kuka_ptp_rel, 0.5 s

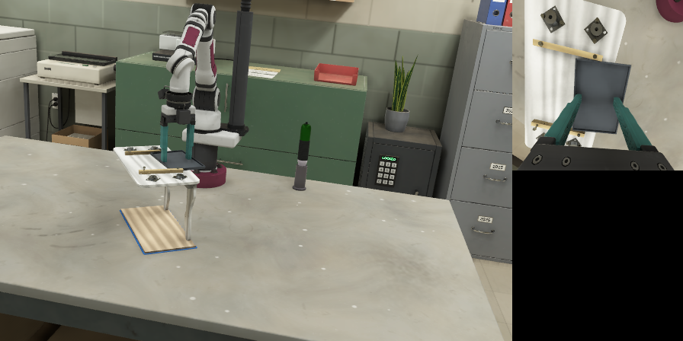R joints -5 22 97 -20 72 -59, 396 33 206, -1 0 -100, -68 73 0, 61. Camera 1778 473 669, -94 -15 -32, -19 98 9

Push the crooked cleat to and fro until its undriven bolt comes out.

PTP_REL {A1 -0.12, A2 -1.19, A3 -1.94, A4 -1.33, A5 3.79, A6 -12.61}
